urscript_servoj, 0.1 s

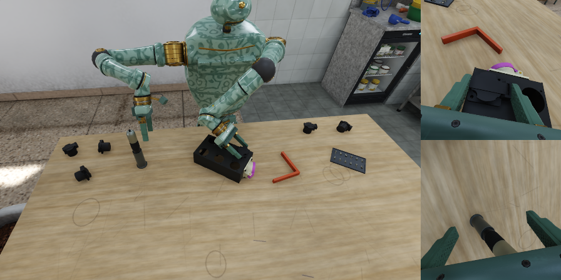R joints 129 89 -112 134 -131 90 -69, 445 -370 183, 42 0 -91, 91 0 42, 110. L joints 116 -23 -133 82 125 -117 14, 503 20 88, 50 66 -56, 80 -60 1, 62. Torso joints 234. Base. Camera 1100 -197 797, -69 9 -72, 12 99 1
servoj([2.2541, 1.5527, -1.9588, 2.3408, -2.2906, 1.5642, -1.2084]) # right
rq_move(0) # right
servoj([2.0189, -0.4095, -2.3205, 1.4298, 2.1792, -2.0484, 0.2530]) # left
rq_move(111) # left
set_torso([0.234])
set_base([0.000, 0.000, 0.0000])

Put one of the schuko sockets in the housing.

servoj([2.0108, -0.4105, -2.3236, 1.4231, 2.1739, -2.0467, 0.2513]) # left
rq_move(134) # left
set_base([0.000, 0.000, 0.0003])
